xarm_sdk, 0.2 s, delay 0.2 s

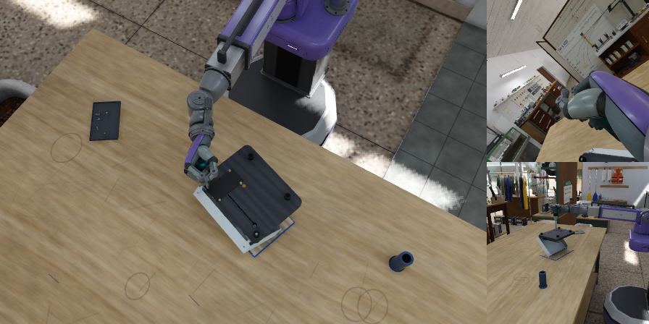R 761 224 347, 29 96 -1, 95 -28 9, 0, tips 35 65 102, 18 32 74, 6 29 74, -9 26 68, -20 27 69. Base. Camera 1023 477 1300, -33 -22 -92, -53 85 -2
arm.set_servo_cartesian([760.8, 223.9, 346.7, 95.9, -85.0, 157.5])
arm.set_gripper_position(0)
arm.move_thumb(35.5, 64.6, 102.0)
arm.move_index(18.3, 31.9, 74.3)
arm.move_middle(5.8, 28.8, 74.1)
arm.move_ring(-8.5, 26.3, 68.4)
arm.move_little(-19.6, 27.4, 68.6)
base.move(0.0, 0.0, 0.0)

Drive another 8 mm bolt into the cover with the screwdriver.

arm.set_servo_cartesian([759.6, 224.3, 344.1, 99.5, -85.0, 153.9])
arm.move_thumb(34.4, 65.3, 101.6)
arm.move_index(18.6, 31.4, 73.3)
arm.move_middle(6.0, 28.8, 73.8)
arm.move_ring(-8.7, 26.9, 64.3)
arm.move_little(-18.2, 26.6, 51.6)
base.move(0.1, 0.0, 0.0)
